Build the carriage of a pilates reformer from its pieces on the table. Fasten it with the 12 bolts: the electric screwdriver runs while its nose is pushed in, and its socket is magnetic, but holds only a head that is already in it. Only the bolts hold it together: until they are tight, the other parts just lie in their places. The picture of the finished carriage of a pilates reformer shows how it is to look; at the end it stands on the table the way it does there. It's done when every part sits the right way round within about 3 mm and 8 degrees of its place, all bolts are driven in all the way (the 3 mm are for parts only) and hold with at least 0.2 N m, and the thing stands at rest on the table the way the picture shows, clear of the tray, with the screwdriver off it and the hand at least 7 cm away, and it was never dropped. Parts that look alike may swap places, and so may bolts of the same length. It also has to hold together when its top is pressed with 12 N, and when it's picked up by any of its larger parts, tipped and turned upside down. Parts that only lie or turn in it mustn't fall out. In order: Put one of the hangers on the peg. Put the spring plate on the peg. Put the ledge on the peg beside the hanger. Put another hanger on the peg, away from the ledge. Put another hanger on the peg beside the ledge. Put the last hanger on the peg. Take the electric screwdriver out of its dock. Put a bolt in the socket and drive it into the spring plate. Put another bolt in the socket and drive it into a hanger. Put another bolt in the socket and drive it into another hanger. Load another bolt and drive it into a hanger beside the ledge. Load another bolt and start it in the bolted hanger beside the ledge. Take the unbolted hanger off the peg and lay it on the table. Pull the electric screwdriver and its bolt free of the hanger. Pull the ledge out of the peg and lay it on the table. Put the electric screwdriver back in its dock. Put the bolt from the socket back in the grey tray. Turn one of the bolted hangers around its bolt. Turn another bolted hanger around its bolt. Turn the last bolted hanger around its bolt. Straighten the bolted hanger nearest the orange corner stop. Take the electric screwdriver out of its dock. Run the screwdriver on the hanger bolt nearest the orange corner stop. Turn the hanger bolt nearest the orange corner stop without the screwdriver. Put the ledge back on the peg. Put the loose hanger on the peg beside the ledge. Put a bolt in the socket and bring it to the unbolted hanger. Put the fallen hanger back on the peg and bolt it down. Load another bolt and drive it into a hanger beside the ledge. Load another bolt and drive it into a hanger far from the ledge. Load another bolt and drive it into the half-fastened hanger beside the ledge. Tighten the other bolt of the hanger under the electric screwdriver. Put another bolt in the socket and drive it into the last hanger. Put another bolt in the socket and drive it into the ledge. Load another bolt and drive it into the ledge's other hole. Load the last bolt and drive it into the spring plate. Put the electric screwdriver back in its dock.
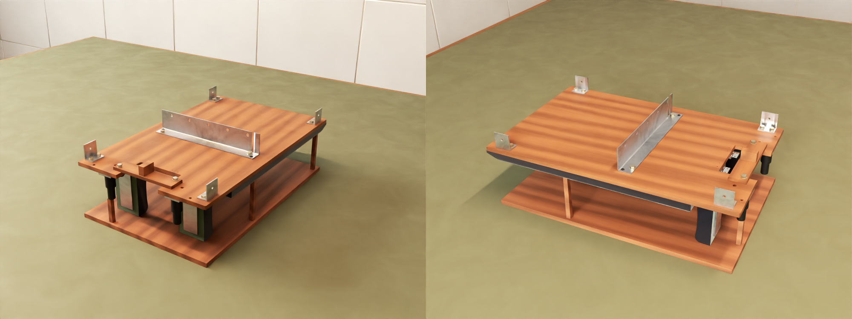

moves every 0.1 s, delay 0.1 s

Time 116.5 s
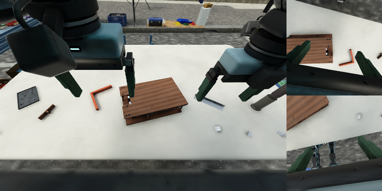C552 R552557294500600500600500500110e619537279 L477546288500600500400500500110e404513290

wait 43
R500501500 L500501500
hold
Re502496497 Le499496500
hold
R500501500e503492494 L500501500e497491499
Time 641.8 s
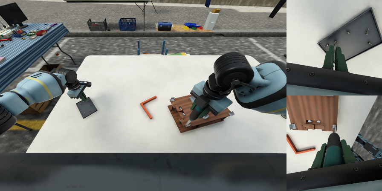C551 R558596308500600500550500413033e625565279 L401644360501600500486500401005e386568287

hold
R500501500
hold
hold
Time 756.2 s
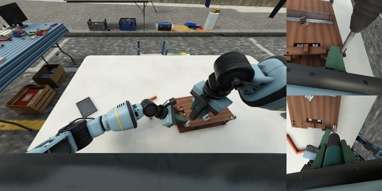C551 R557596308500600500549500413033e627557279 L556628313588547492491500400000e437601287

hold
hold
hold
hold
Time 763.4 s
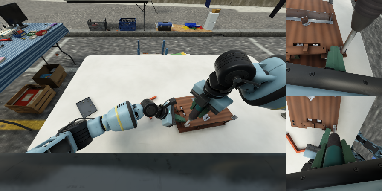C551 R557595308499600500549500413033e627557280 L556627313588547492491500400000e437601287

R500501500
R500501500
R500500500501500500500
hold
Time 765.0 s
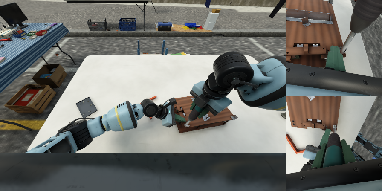C551 R557596308500600500549500413033e627557280 L556627313588547492491500400000e437601287

hold
hold
hold
hold
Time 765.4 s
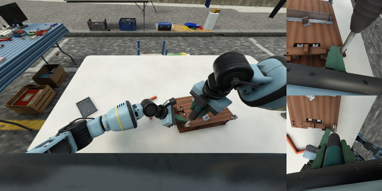C551 R557596308500600500549500413033e627557280 L556627313588547492491500400000e437601287

hold
hold
hold
hold
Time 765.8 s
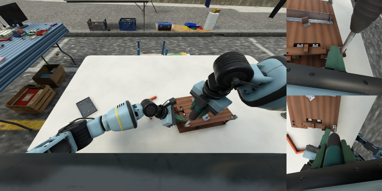C551 R557596308500600500549500413033e627557280 L556627313588547492491500400000e437601287

hold
hold
hold
hold
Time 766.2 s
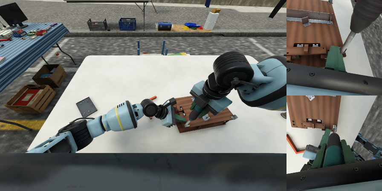C551 R557596308500600500549500413033e627557280 L556628313588547492491500400000e437601287

hold
hold
hold
hold
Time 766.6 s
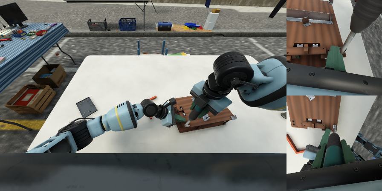C551 R557596308500600500549500413033e627557280 L556628313588547492491500400000e437601287

hold
hold
hold
hold
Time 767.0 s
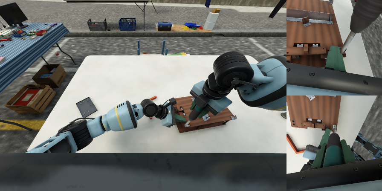C551 R557596308500600500549500413033e627557280 L556628313588547492491500400000e437601287

hold
hold
hold
hold
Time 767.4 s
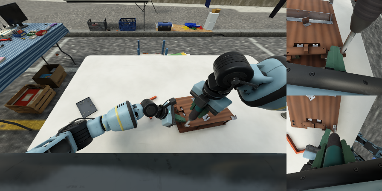C551 R557596308500600500549500413033e627557280 L556627313588547492491500400000e437601287

hold
hold
hold
hold
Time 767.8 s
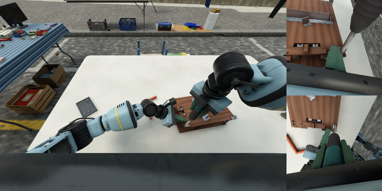C551 R557596308500600500549500413033e627557280 L556628313588547492491500400000e437601287

hold
hold
hold
hold
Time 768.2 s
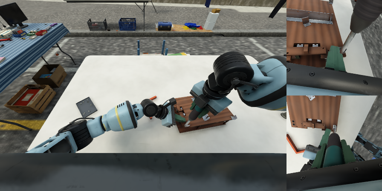C551 R557596308500600500549500413033e627557280 L556627313588547492491500400000e437601287

hold
hold
hold
hold
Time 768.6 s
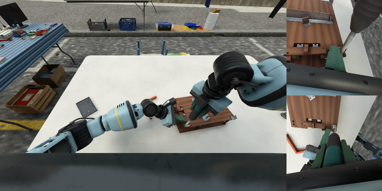C551 R557596308500600500549500413033e627557280 L556628313588547492491500400000e437601287

hold
hold
hold
L500501500
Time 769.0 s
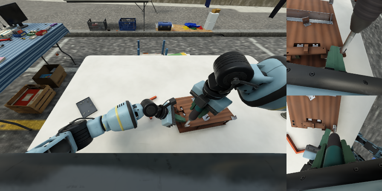C551 R557596308500600500549500413033e627557280 L556628313588547492491500400000e437601287

L500503500
L500504499
L500504499
R500497501 L500503500
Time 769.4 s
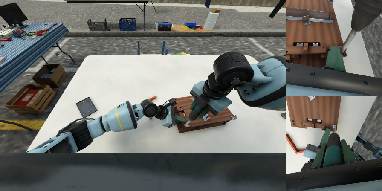C551 R557596308500600500549500413033e627557280 L556629313588547492491500400000e437602286

R500495501 L500502500
R500494500 L500503500
R500493500
R500492500 L499505499
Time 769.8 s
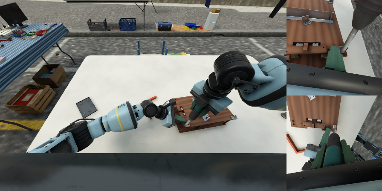C551 R557595307499600499549500413033e627557279 L557629313588546492491500400000e437602286

R500491500 L498506499
R499491500 L498507499
hold
R499492501
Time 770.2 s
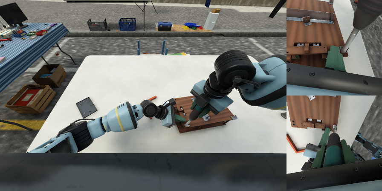C551 R557595307499600499549500413033e627557280 L557628313589545492491500400000e437602286

hold
hold
hold
hold
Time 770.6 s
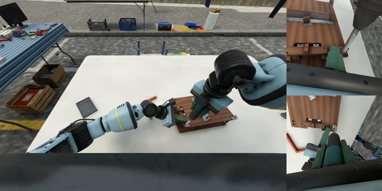C551 R557594307499600499549499413033e627557280 L557628313589545492491500400000e437602286

hold
hold
hold
hold
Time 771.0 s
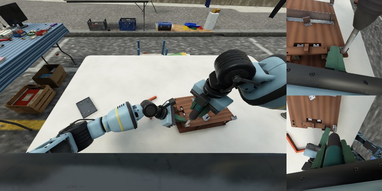C551 R557594307499600499549500413033e627557280 L557628313589545492491500400000e437602286

hold
hold
hold
hold
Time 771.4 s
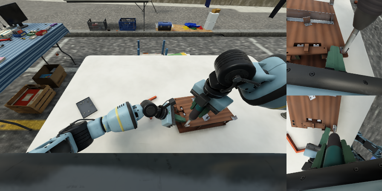C551 R557594307499600499549500413033e627557280 L557628313589545492491500400000e437602286

hold
hold
hold
hold
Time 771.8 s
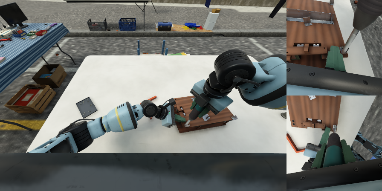C551 R557594307499600499549500413033e627557280 L557628313589545492491500400000e437602286

hold
hold
hold
R500494500 L498508499
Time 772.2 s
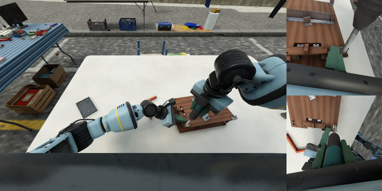C551 R557594307499600499549499413033e627557280 L557628313589545492491500400000e437602286

R500496500 L498507499
R500498500 L499504499
R501499501 L499502499
R501500500 L499499499
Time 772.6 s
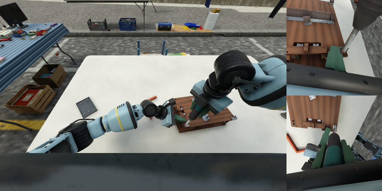C551 R557595308499600500549500413033e627557280 L556628313588546492491500400000e437602286

R501501500 L500497499
L500497500
hold
L500499500
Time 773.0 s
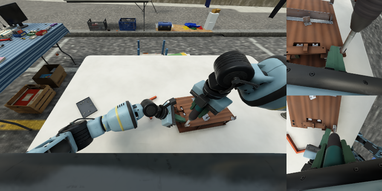C551 R557595308499600500549500413033e627557280 L556628313588547492491500400000e437602287

hold
hold
hold
hold
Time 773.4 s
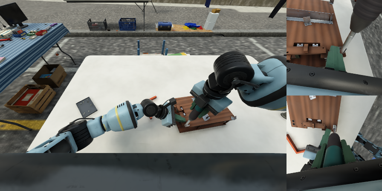C551 R557596308500600500549500413033e627557280 L556627313588547492491500400000e437601287

hold
hold
hold
hold
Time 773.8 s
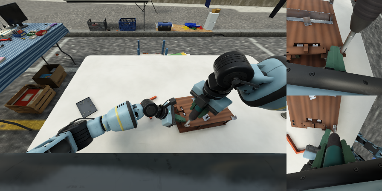C551 R557596308500600500549500413033e627557280 L556627313588547492491500400000e437601287

hold
hold
hold
hold
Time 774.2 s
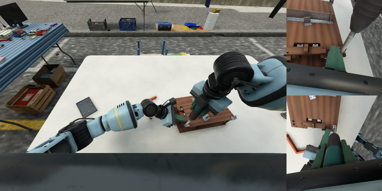C551 R557596308500600500549500413033e627557280 L556628313588547492491500400000e437601287

hold
hold
hold
hold
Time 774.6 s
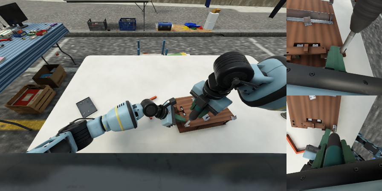C551 R557596308500600500549500413033e627557280 L556627313588547492491500400000e437601287

hold
hold
hold
hold
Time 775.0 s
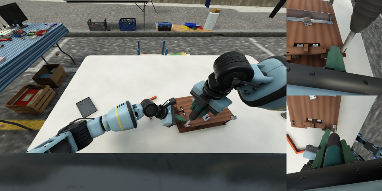C551 R557596308500600500549500413033e627557280 L556627313588547492491500400000e437601287

hold
hold
hold
hold
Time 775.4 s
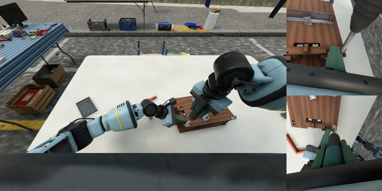C551 R557596308500600500549500413033e627557280 L556627313588547492491500400000e437601287

hold
hold
hold
hold
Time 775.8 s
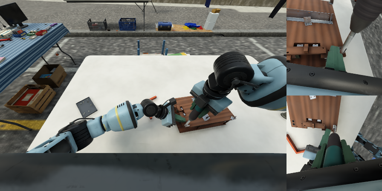C551 R557596308500600500549500413033e627557280 L556627313588547492491500400000e437601287

hold
hold
hold
hold
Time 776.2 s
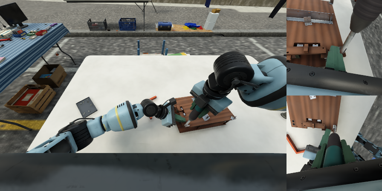C551 R557596308500600500549500413033e627557280 L556628313588547492491500400000e437601287

hold
hold
hold
hold
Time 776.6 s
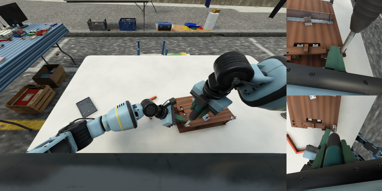C551 R557596308500600500549500413033e627557280 L556627313588547492491500400000e437601287

hold
hold
hold
hold
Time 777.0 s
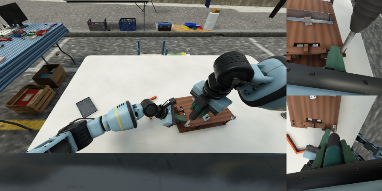C551 R557596308500600500549500413033e627557280 L556627313588547492491500400000e437601287

hold
hold
hold
hold
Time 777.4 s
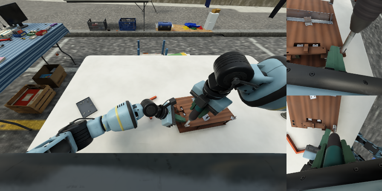C551 R557596308500600500549500413033e627557280 L556627313588547492491500400000e437601287

hold
hold
hold
hold
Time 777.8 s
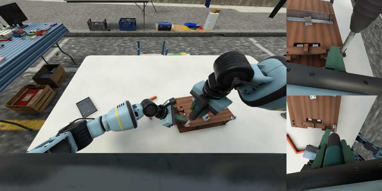C551 R557596308500600500549500413033e627557280 L556627313588547492491500400000e437601287

hold
L500501500
L500502500
L500503500
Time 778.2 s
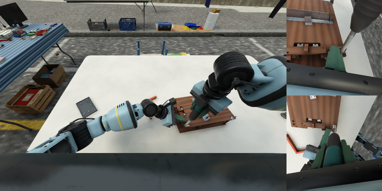C551 R557596308499600500549500413033e627557280 L556628313588547492491500400000e437602287

L500504500
R499497500 L500503500
R499495501500500500500 L500503500
R498494503499500499500 L500502499
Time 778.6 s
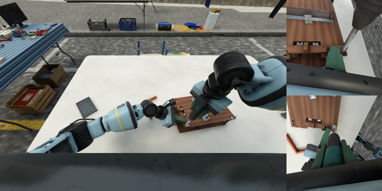C551 R557595308499600499549500413033e627557280 L556629313588546492491500400000e438602286

R497494504498499499500e494493509 L499504499
R497494504498500499500 L499505499
R498495504498500498500e495490507 L499507499
hold
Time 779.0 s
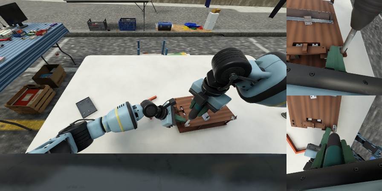C551 R558593302501600497550497413033e627554275 L558627307589545492491500400000e439601280

hold
L498509499
R500496502
hold
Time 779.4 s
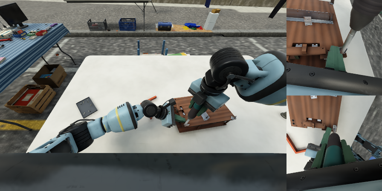C551 R556595309501600497550497413033e625554282 L557628313589545492491500400000e437602286

hold
hold
hold
hold
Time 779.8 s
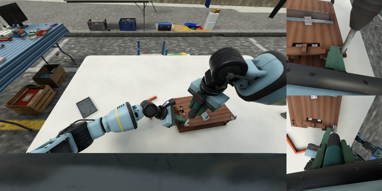C551 R556594309501600497550497413033e625554283 L557628313589545492491500400000e437602286

hold
hold
hold
hold
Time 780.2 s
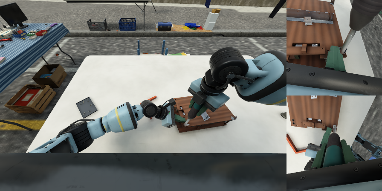C551 R556595309501600497550497413033e625554282 L556628313589545492491500400000e437602286

hold
hold
hold
hold
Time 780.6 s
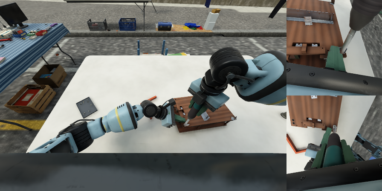C551 R556595309501600497550497413033e625554283 L556628313589545492491500400000e437602286

hold
hold
R500496502
R499496503498500498500e494492507
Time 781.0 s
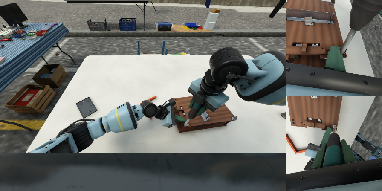C551 R556594309501600496550496413033e625554283 L556628313589545492491500400000e437602286

R498496505497500497500
R497497506496500497500e490490511
R498498506496500497500
R499500505496500496500
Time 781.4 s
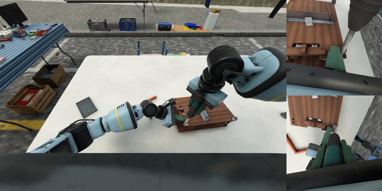C551 R555594311502600493550493413033e624551285 L556628314589545492491500400000e437602286

R500499503
L499510500
hold
hold
